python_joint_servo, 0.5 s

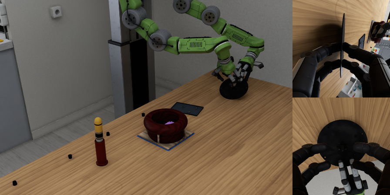R joints -21 11 29 57 61 -109 -113, 511 86 97, -6 44 -90, -98 14 13, 41, tips 18 -29 131, 18 28 131, -18 28 131, -18 -28 131. L joints 26 9 48 10 87 -112 95, 506 186 64, 7 -82 -57, 5 -56 82, 0, tips 18 7 144, 18 -5 143, -18 -5 142, -18 7 143. Torso joints 770. Base. Camera 1468 -1479 883, -64 64 -43, 72 69 -4
right.servo_j([-0.366, 0.195, 0.499, 0.991, 1.065, -1.899, -1.966])
right.gripper.move(0.041)
right.move_thumb(0.018, -0.029, 0.131)
right.move_index(0.018, 0.028, 0.131)
right.move_middle(-0.018, 0.028, 0.131)
right.move_ring(-0.018, -0.028, 0.131)
left.servo_j([0.448, 0.152, 0.829, 0.168, 1.522, -1.956, 1.661])
left.gripper.move(0.000)
left.move_thumb(0.018, 0.007, 0.144)
left.move_index(0.018, -0.005, 0.143)
left.move_middle(-0.018, -0.005, 0.142)
left.move_ring(-0.018, 0.007, 0.143)
torso.move(0.770)
base.move(0.000, 0.000, 0.000)

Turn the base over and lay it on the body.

right.servo_j([-0.417, 0.278, 0.367, 0.900, 0.977, -1.697, -2.085])
right.gripper.move(0.022)
right.move_thumb(0.018, -0.021, 0.130)
right.move_index(0.018, 0.016, 0.131)
right.move_middle(-0.018, 0.016, 0.131)
right.move_ring(-0.018, -0.017, 0.131)
left.servo_j([0.446, 0.149, 0.832, 0.169, 1.520, -1.955, 1.662])
left.move_thumb(0.018, -0.007, 0.137)
left.move_index(0.018, 0.017, 0.129)
left.move_middle(-0.018, 0.019, 0.127)
left.move_ring(-0.018, -0.015, 0.132)
base.move(0.000, 0.000, -0.001)
